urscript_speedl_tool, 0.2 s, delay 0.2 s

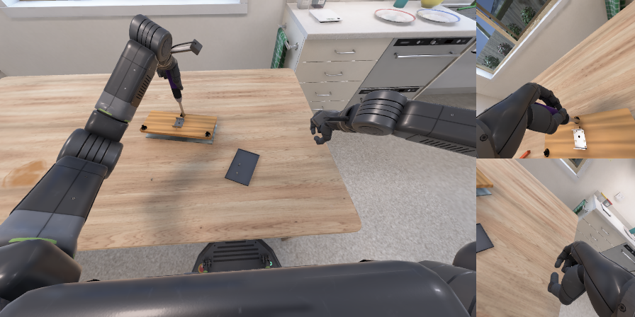R 259 419 352, 0 100 0, -6 0 100, 2, tips 18 34 107, 18 60 108, 7 43 74, -10 40 66, -21 39 60. L -228 362 546, -8 100 0, 23 2 -97, 3, tips 30 -43 119, 24 -58 124, 6 -63 124, -11 -43 56, -22 -42 51. Base. Head -3 53. Camera 562, 0 84 54, 100 0 0

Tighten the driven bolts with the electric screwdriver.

speedl(in_tool([0.001, 0.002, 0.001, 0.00, 0.00, 0.00]), a=5) # right
rq_move(248) # right
set_thumb([0.000, 0.000, 0.000]) # right
set_index([0.000, 0.000, 0.000]) # right
set_middle([0.000, 0.000, 0.000]) # right
set_ring([0.000, 0.000, 0.000]) # right
set_little([0.000, 0.000, 0.000]) # right
speedl(in_tool([0.001, -0.002, -0.021, 0.00, 0.00, 0.00]), a=5) # left
rq_move(255) # left
set_thumb([-0.005, 0.005, 0.006]) # left
set_index([0.000, 0.000, 0.000]) # left
set_middle([-0.003, -0.006, 0.006]) # left
set_ring([0.000, 0.000, 0.000]) # left
set_little([0.000, 0.000, 0.000]) # left
set_base([0.000, 0.000, 0.00])
set_head([0.00, 0.00])
